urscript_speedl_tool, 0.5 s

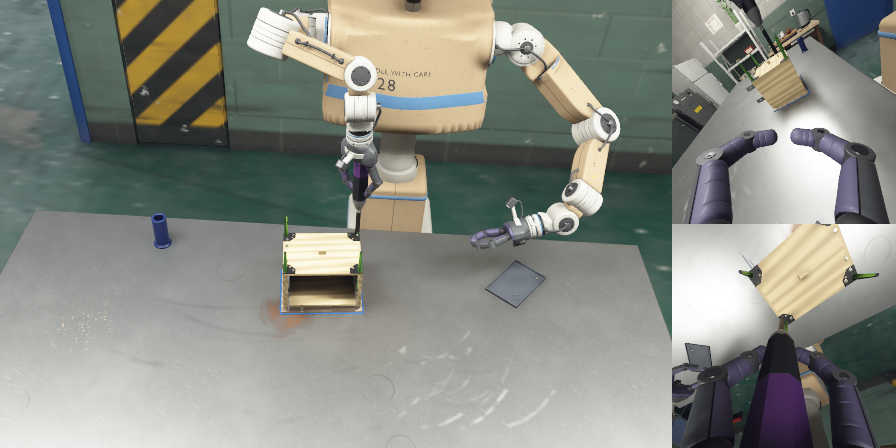R 86 1110 1381, 3 100 6, -82 -1 58, 26, tips 0 -26 145, 0 17 146. L 377 1277 1376, -95 27 -12, 2 48 88, 13, tips 0 15 130, 0 -14 130. Base. Camera 1416, 2 66 75, 100 -3 0

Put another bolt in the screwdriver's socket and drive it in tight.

speedl(in_tool([-0.001, 0.001, 0.001, 0.00, 0.00, 0.00]), a=5) # right
rq_move(233) # right
set_thumb([0.000, 0.000, 0.000]) # right
set_index([0.000, 0.000, 0.000]) # right
speedl(in_tool([-0.151, -0.012, -0.121, -0.90, -0.43, 1.19]), a=5) # left
rq_move(230) # left
set_thumb([0.000, 0.000, 0.000]) # left
set_index([0.000, 0.000, 0.000]) # left
set_base([0.000, 0.000, 0.000])
